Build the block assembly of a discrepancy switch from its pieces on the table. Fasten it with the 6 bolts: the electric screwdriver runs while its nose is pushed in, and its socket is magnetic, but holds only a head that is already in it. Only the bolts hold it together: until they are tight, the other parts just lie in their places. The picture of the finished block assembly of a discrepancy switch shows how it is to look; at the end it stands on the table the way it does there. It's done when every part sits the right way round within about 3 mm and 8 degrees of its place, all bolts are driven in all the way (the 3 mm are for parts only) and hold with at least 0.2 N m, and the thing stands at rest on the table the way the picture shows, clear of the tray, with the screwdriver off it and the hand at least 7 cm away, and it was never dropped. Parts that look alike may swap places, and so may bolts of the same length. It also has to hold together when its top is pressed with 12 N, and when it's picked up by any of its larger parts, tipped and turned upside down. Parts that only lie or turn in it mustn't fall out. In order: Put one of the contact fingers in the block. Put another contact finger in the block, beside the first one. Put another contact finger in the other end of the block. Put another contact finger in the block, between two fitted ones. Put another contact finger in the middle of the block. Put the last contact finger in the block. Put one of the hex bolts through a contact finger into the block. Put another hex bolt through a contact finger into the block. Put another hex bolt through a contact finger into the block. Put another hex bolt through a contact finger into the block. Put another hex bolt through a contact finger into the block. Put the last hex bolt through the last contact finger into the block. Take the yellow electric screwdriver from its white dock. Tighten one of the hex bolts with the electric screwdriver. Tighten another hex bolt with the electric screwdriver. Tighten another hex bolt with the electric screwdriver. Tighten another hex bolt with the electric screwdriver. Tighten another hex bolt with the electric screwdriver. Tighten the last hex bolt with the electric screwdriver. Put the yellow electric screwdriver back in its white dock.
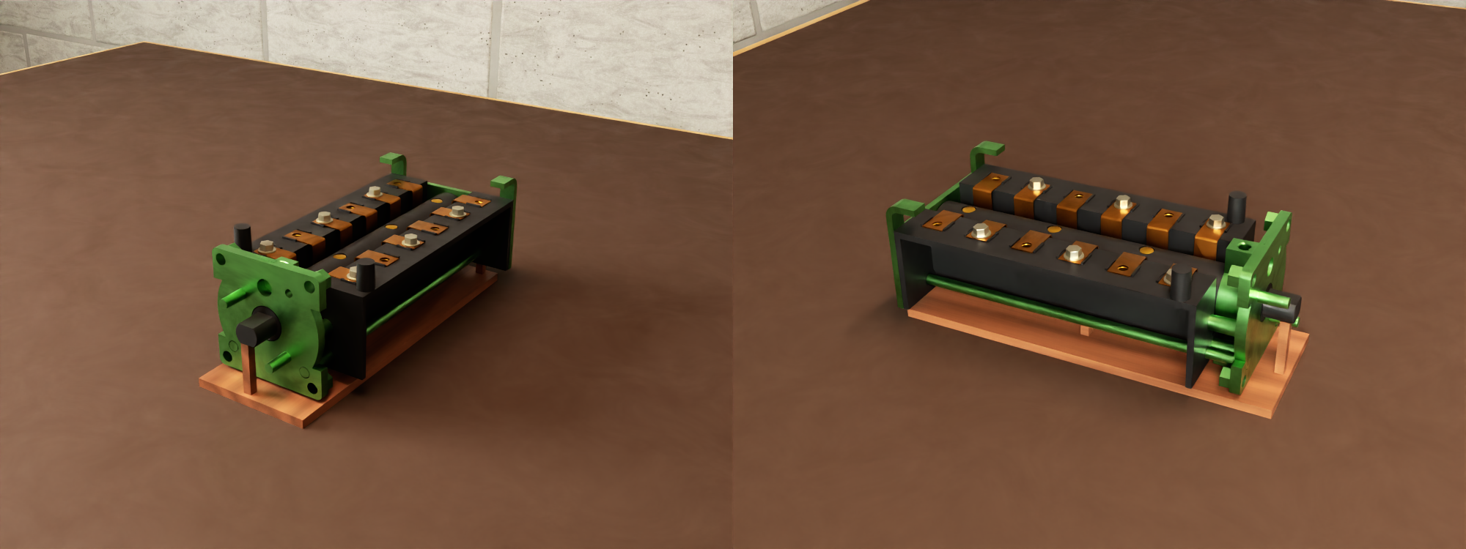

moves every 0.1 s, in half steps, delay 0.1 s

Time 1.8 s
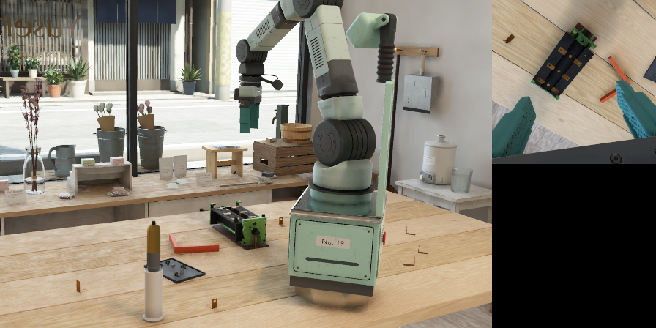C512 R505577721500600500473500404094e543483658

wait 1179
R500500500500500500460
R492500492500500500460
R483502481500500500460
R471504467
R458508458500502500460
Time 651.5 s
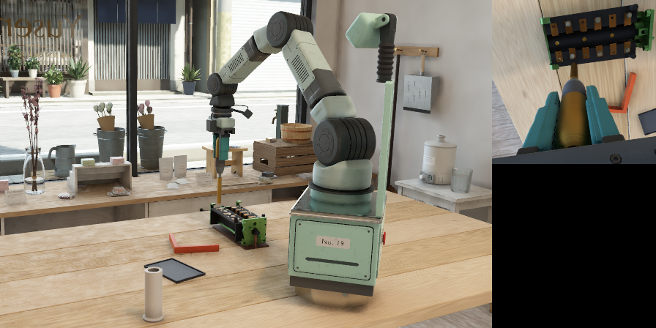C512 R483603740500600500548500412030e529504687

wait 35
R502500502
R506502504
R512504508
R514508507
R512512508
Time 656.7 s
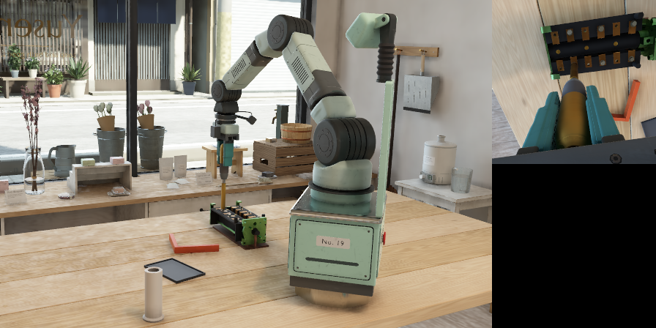C512 R486608742500600500548500412030e530506689

hold
R500502500
R500504500
R500504500
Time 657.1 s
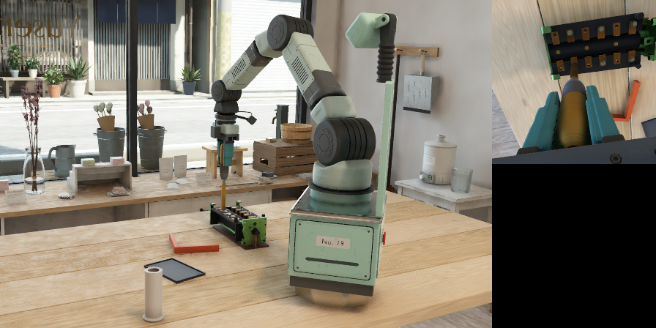C512 R486608742500600500548500412030e530506689

R502504502
hold
hold
R502502500
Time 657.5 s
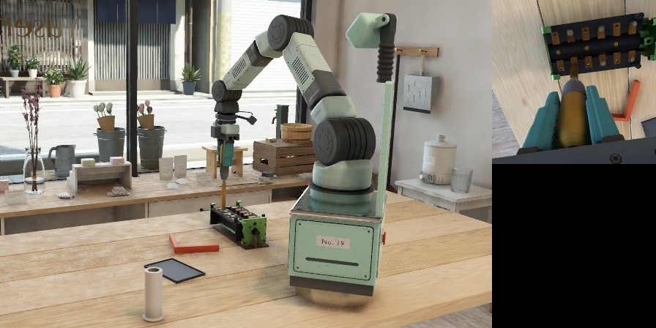C512 R487608743500600499548500412030e530506689

hold
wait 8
R500502502
hold
hold
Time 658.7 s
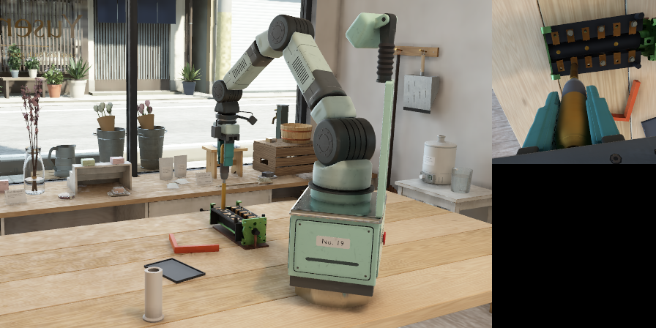C512 R487608743500600499548500412030e530506689

R500500500
hold
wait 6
R498500500
R498500498
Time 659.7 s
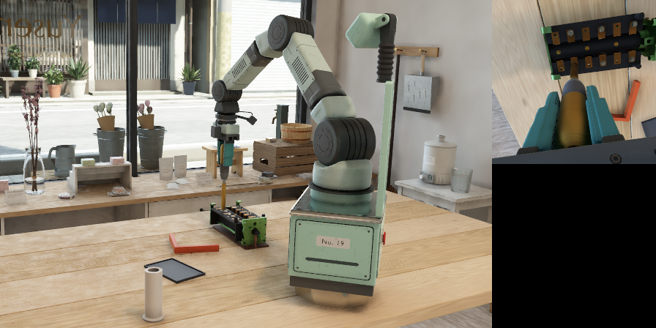C512 R487608743500600500548500412030e530506689

R496500498
R496500498
R496500498
R494500496
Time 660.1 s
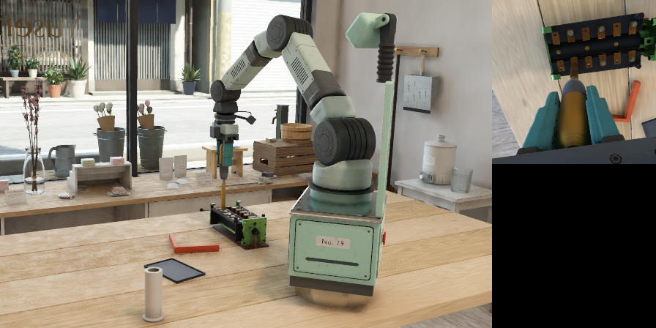C512 R486608742501600500548500412030e529506689

R492500494
R492500494
R496500496
R500502498
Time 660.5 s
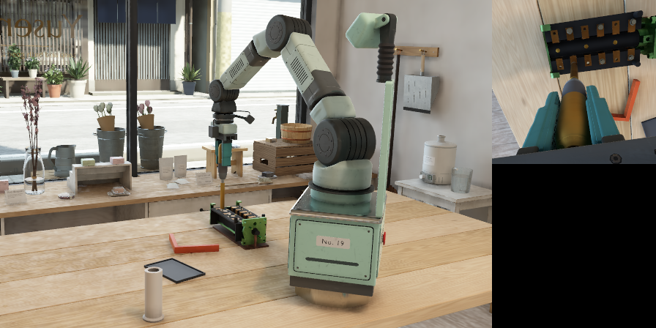C512 R485608742501600500548500412030e529506688

R502502500
R502500502
hold
R500500504
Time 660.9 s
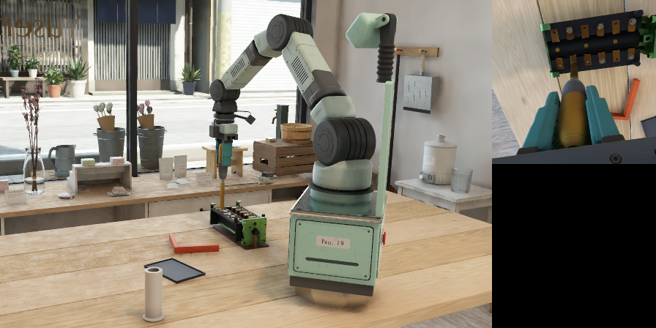C512 R486608742500600500548500412030e529505689

R496500502
hold
hold
R500500500
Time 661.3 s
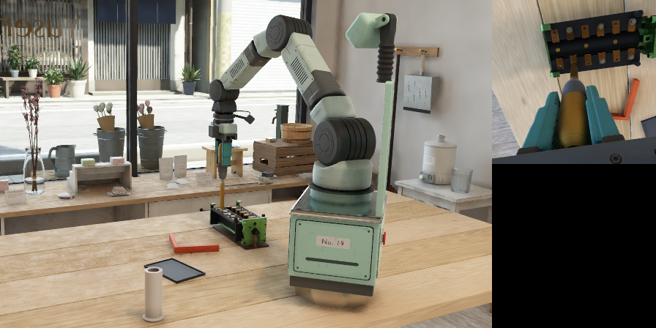C512 R485608742501600499548499412030e529506689

R500500498
hold
hold
hold
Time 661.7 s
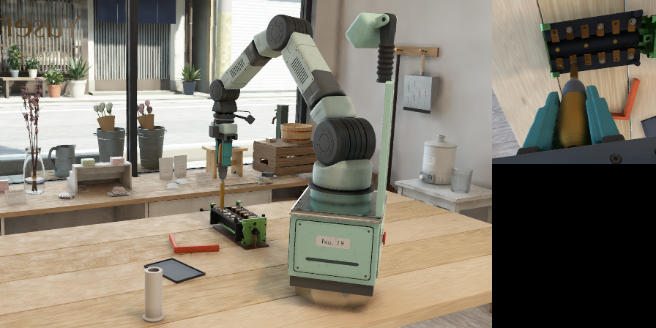C512 R485608742501600500548499412030e529506689

hold
hold
R498504500
R498506500
R498508500
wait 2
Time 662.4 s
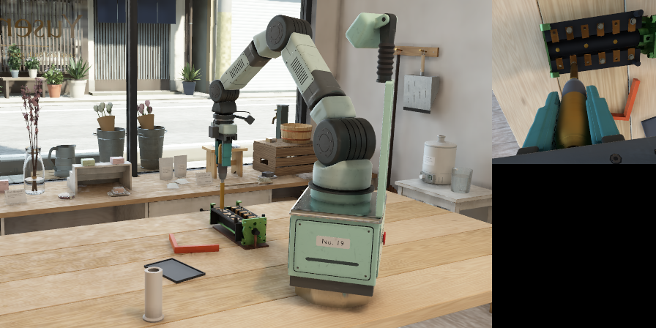C512 R485608742501600500548499412030e529506689

R498508500
hold
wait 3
R500508500
hold
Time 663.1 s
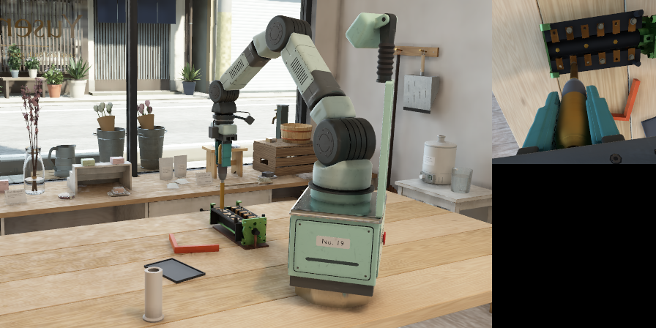C512 R485608742501600500548499412030e529506689

hold
hold
R498508498
hold
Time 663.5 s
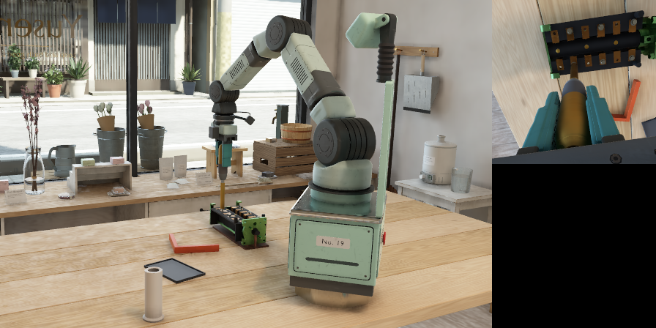C512 R486609742502600500548499412030e528506689

hold
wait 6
R496508498
hold
hold
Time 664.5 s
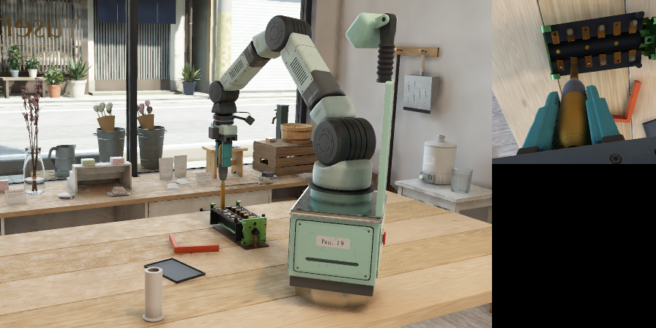C512 R485609742502600500548499412030e528506689

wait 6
R498510498
hold
R496508496
hold
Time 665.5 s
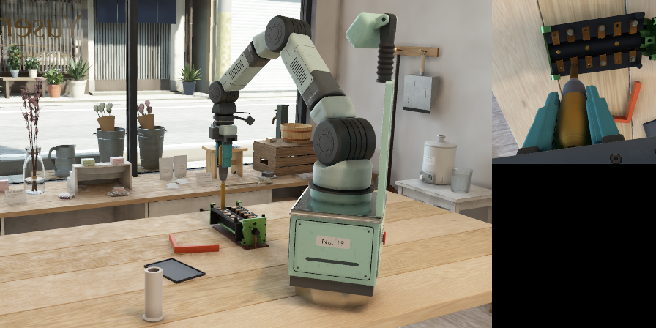C512 R486609742502600501548500412030e528506689

hold
R496508496
hold
hold
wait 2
